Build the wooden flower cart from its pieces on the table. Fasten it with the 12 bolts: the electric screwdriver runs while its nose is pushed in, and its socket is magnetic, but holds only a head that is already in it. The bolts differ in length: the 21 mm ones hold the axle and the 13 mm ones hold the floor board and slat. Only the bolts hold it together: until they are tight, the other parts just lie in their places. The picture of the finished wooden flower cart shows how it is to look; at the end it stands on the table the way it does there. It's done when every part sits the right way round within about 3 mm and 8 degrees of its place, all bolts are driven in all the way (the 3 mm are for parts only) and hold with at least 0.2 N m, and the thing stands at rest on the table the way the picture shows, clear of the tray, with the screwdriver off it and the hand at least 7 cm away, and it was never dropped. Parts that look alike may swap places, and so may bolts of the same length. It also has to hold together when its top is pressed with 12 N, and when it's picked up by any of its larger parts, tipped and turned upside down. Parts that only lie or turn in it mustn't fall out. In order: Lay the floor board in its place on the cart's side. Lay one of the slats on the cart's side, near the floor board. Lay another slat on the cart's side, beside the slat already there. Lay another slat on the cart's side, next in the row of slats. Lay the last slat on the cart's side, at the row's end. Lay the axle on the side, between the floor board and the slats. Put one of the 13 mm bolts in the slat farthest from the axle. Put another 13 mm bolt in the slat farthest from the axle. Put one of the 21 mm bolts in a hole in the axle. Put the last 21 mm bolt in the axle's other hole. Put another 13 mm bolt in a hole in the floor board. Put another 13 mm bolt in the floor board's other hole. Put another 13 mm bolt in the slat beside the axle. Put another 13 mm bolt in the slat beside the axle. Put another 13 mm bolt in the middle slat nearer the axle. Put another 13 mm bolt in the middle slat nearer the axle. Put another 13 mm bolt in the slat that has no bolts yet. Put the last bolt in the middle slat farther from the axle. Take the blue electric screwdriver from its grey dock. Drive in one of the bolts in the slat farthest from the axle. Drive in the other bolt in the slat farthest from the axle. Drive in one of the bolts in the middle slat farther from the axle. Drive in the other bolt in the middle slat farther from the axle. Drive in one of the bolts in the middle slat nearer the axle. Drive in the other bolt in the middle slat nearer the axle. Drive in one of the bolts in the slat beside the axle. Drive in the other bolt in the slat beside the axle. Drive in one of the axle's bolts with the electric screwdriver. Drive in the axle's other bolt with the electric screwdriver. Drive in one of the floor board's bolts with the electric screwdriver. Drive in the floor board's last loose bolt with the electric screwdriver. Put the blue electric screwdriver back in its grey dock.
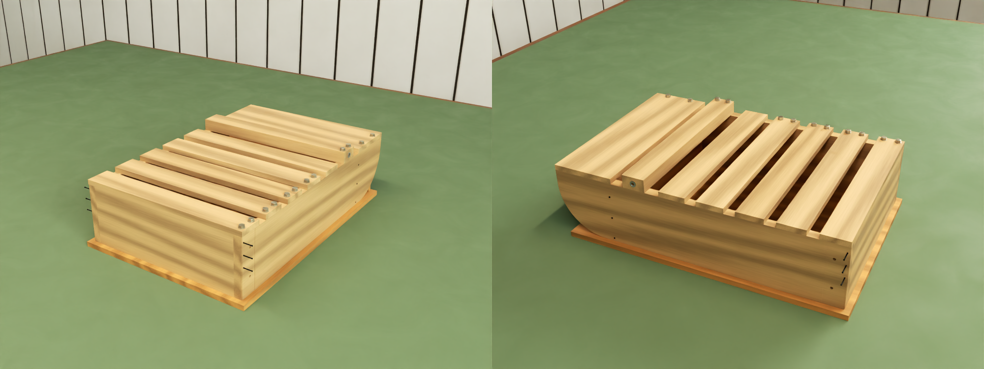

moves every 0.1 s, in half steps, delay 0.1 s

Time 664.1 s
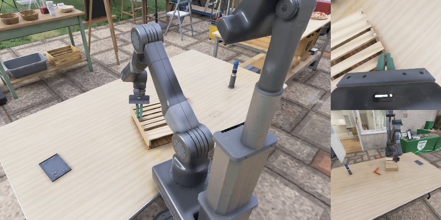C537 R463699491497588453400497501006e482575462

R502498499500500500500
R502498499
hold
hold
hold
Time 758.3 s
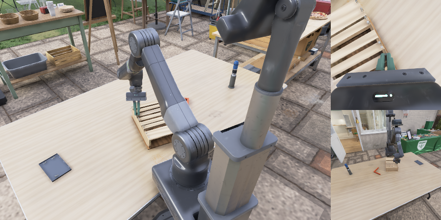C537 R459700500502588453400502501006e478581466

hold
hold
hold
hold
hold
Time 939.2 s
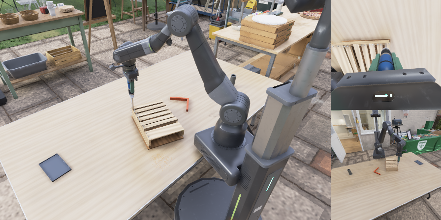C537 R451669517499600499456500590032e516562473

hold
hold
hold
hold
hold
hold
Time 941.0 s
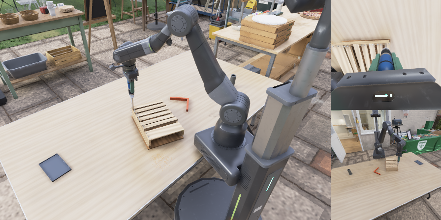C537 R451669517499600499456500590032e516562473

hold
hold
hold
hold
hold
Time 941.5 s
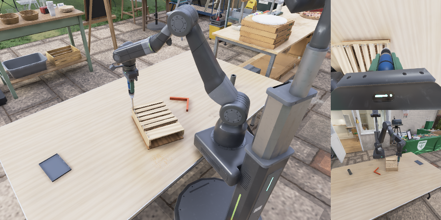C537 R451669517499600499456500590032e516562473

hold
hold
hold
hold
R502506499
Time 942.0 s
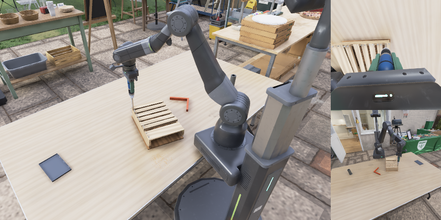C537 R451669517499600499456500590032e516562473

R502502499
R502496499
R503488500
R503482498
R507480492
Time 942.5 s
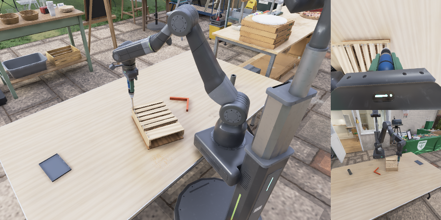C537 R451668517499600499456500590032e517561473

R511478484
R513490475
R514496472
R512500479
R509500488
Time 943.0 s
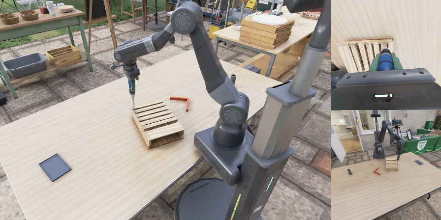C537 R454666512499600499456500590032e520558470

R505504496
R504502499
R503502500
R502502499
R500502500
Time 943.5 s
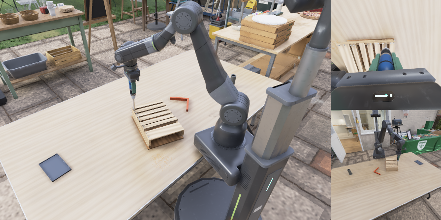C537 R454666512499600499456500590032e520558469

R500500500
R500498500
R500496500
R503496498
R504500499
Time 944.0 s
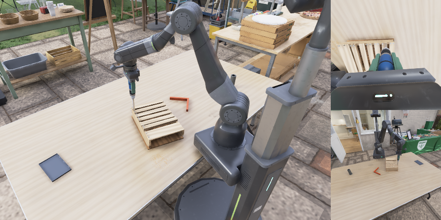C537 R454667512499600499456500590032e520558469

R504500499
hold
hold
hold
hold
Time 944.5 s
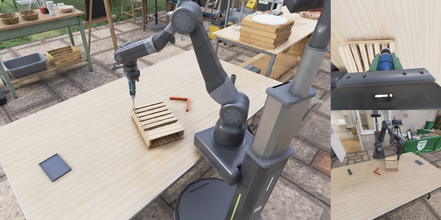C537 R454667512499600499456500590032e520558469

hold
hold
hold
hold
hold
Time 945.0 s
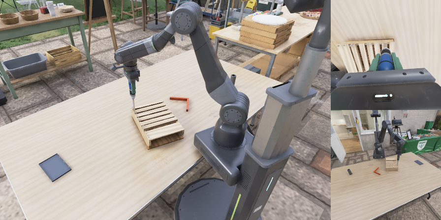C537 R454667512499600499456500590032e520558469

hold
hold
hold
hold
hold
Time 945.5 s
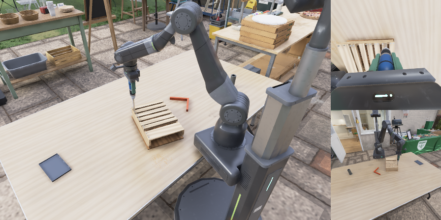C537 R454667512499600499456500590032e520558469

hold
hold
hold
hold
hold
hold
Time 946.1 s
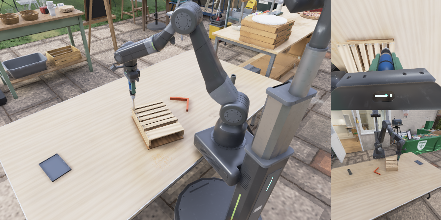C537 R454667512499600499456500590032e520558469

hold
hold
hold
hold
hold
hold
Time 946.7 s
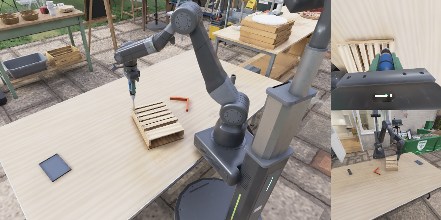C537 R454667512499600499456500590032e520558469

hold
hold
R503502498
R503504498
R503508498
R503506500499500498500
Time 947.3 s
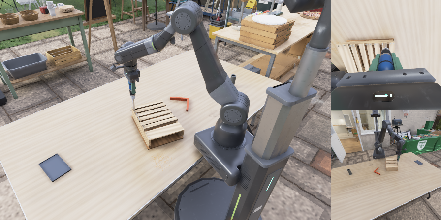C537 R454667512498600500456500590032e520558469

R503506500
hold
R503506498
R503506498
hold
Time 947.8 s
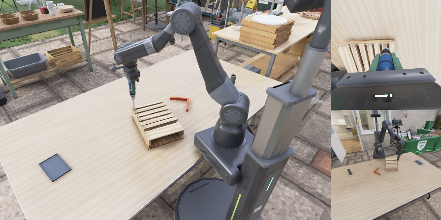C537 R454668512499600499456500590032e519559469

R504508499
hold
hold
hold
hold
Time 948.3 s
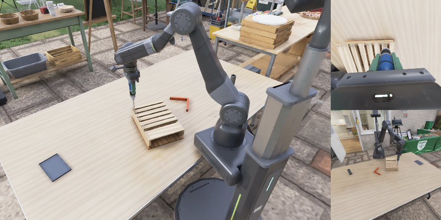C537 R454668512499600499456500590032e519559469

R503508498
hold
hold
hold
hold
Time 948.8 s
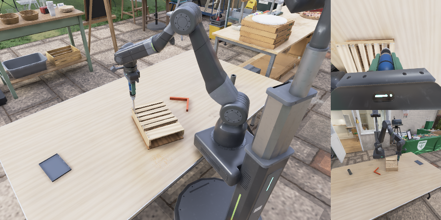C537 R454668512499600500456500590032e519559469

hold
R504508499
hold
hold
hold
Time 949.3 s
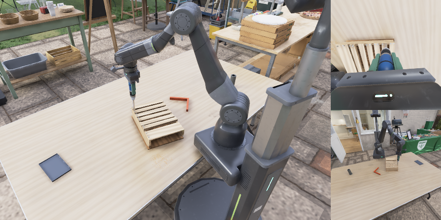C537 R454669512499600499456500590032e519559469

hold
hold
R503508498
hold
hold
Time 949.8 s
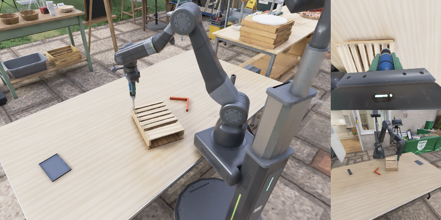C537 R454669512499600499456500590032e519559469

hold
hold
R504508499
hold
hold
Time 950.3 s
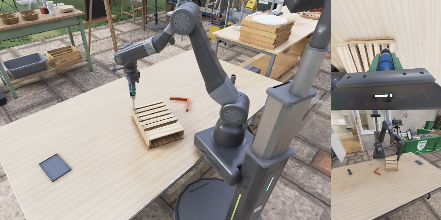C537 R454669512499600499456500590032e519559470

hold
hold
hold
R504508499
hold
